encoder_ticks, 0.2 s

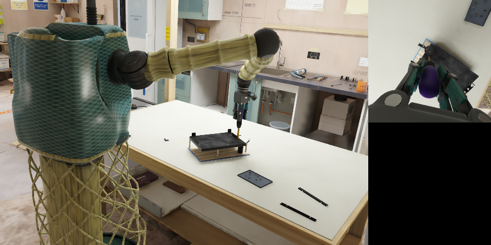R joints 129 63 30 106 101 61 -36, 674 -479 225, 2 2 -100, -92 39 -1, 32. Torso joints 754. Base. Camera -1014 -1028 800, 83 44 -34, 48 -87 4
3511,2765,2387,3252,3202,2741,1640,32,754,0,0,2048

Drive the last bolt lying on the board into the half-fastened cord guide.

3506,2765,2386,3251,3202,2737,1639,0,754,0,0,2048
